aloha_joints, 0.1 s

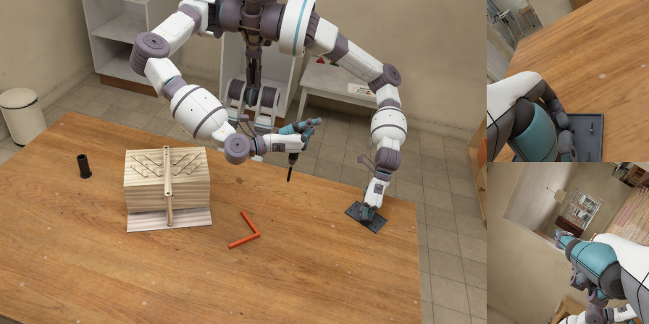R joints 108 5 -111 76 30 56 149, 548 344 458, -91 40 10, 41 91 7, 0, tips 86 116 98, 32 53 85, 7 45 71. L joints -25 53 26 103 66 -38 -3, 430 631 7, 4 -10 -99, -100 -7 -4, 0, tips 24 -45 133, 27 -72 136, 9 -54 92. Torso joints 517. Base. Camera 1587 381 1150, -74 -17 -65, -29 95 8
[-0.430, 0.927, 0.456, 1.804, 1.157, -0.655, -0.048, 0.00, 0.024, -0.045, 0.133, 0.027, -0.072, 0.136, 0.009, -0.054, 0.092, 1.889, 0.094, -1.945, 1.330, 0.531, 0.976, 2.607, 0.00, 0.086, 0.116, 0.098, 0.032, 0.053, 0.085, 0.007, 0.045, 0.071, 0.517, 0.000, 0.000, 0.000]

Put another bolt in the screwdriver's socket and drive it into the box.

[-0.436, 0.928, 0.465, 1.810, 1.158, -0.660, -0.045, 0.00, 0.024, -0.044, 0.133, 0.027, -0.072, 0.135, 0.008, -0.054, 0.093, 1.893, 0.095, -1.946, 1.331, 0.529, 0.974, 2.605, 0.00, 0.084, 0.117, 0.099, 0.032, 0.054, 0.082, 0.007, 0.049, 0.068, 0.517, 0.000, 0.000, 0.000]
